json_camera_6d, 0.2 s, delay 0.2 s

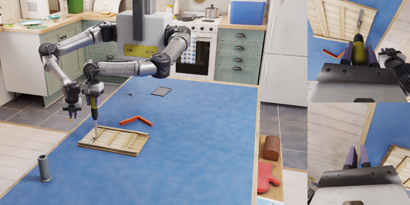R -435 66 1799, -9 76 64, 99 1 13, 13. L -293 1 1624, -1 93 38, -96 -11 24, 32. Base. Camera 877, 0 -91 -41
{"right": {"position": [-0.435, 0.066, 1.799], "rotation": [-0.096, -0.649, 0.755, 0.991, 0.007, 0.133], "gripper": 0.013}, "left": {"position": [-0.293, 0.001, 1.624], "rotation": [-0.267, 0.362, -0.893, -0.964, -0.110, 0.243], "gripper": 0.032}, "base": [0.000, 0.000, 0.000]}

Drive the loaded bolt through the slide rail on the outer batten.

{"right": {"position": [-0.435, 0.065, 1.800], "rotation": [-0.096, -0.649, 0.754, 0.991, 0.007, 0.133], "gripper": 0.013}, "left": {"position": [-0.293, 0.008, 1.628], "rotation": [-0.266, 0.349, -0.898, -0.964, -0.113, 0.241], "gripper": 0.000}, "base": [0.000, 0.000, 0.000]}
